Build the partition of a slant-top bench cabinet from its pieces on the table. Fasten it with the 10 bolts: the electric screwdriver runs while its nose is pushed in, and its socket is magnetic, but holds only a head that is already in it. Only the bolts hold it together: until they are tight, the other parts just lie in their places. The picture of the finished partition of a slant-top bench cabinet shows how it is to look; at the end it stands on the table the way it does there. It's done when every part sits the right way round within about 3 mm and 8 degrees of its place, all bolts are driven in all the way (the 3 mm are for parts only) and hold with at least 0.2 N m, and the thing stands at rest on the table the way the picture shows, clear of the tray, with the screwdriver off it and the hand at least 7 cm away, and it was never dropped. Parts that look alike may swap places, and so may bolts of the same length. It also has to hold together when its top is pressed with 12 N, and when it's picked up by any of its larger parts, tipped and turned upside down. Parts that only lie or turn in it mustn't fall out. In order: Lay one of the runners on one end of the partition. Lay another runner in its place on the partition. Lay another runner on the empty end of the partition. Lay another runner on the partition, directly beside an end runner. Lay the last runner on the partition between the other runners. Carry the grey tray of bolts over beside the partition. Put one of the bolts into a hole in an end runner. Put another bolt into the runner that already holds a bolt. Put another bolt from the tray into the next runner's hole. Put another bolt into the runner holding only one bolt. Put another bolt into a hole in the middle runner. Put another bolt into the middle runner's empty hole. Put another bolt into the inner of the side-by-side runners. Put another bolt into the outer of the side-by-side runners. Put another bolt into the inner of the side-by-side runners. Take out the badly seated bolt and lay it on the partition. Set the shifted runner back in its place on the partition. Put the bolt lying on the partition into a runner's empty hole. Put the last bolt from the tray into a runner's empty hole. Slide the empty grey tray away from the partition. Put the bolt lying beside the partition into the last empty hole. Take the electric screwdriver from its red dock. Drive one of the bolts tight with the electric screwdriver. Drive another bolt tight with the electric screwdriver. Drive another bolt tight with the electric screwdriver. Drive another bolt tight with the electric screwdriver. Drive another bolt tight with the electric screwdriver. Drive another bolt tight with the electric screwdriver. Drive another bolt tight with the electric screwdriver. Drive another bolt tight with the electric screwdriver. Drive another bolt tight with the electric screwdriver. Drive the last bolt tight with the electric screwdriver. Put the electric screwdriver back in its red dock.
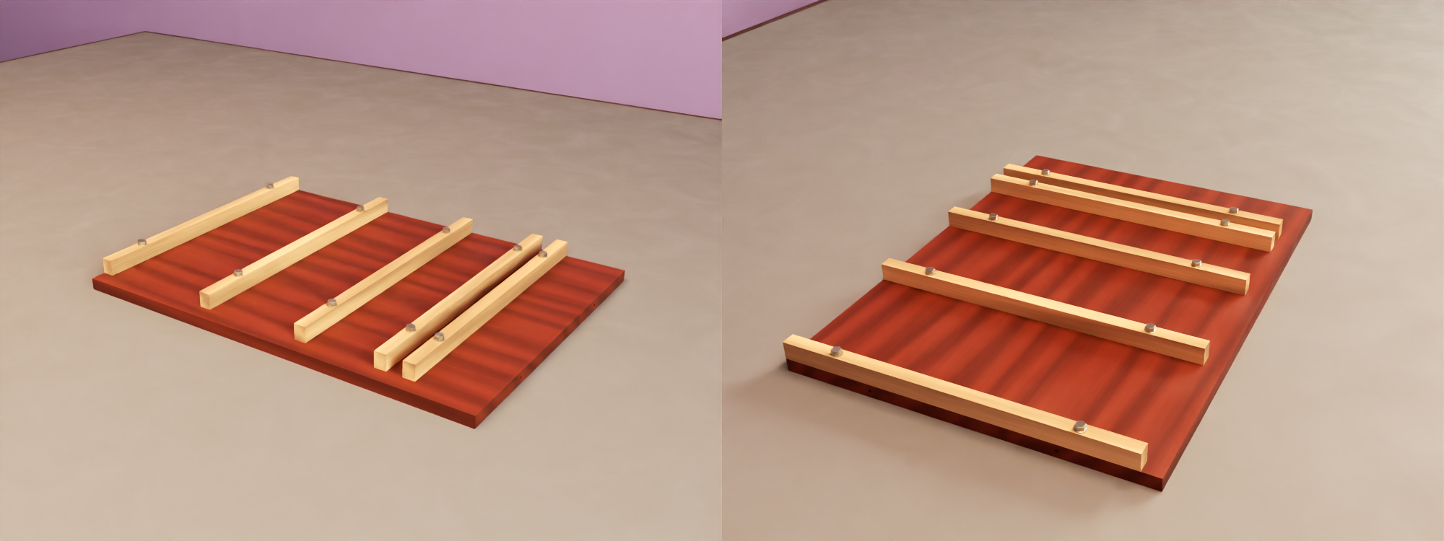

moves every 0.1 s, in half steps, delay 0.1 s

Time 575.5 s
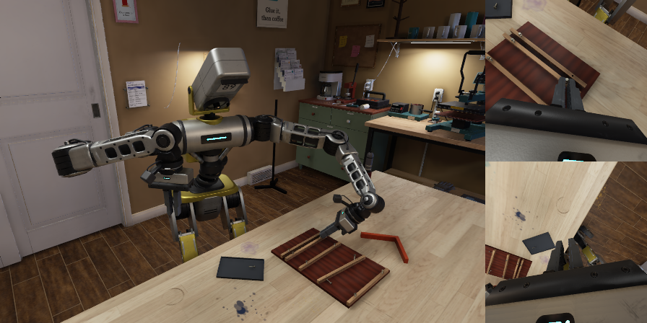C521 R452607431500600500402500520011e384572442 L572661482435573520538509592006e592588533

L499504502
L501498503
hold
hold
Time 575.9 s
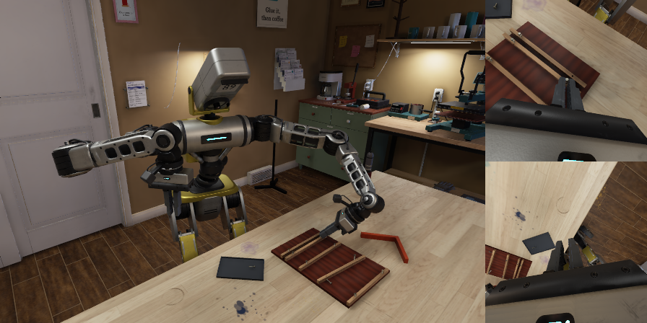C521 R452607430500600500402500520011e384572442 L572660482435573520538509592006e592588534

hold
L500502500
L500504500
L501506498
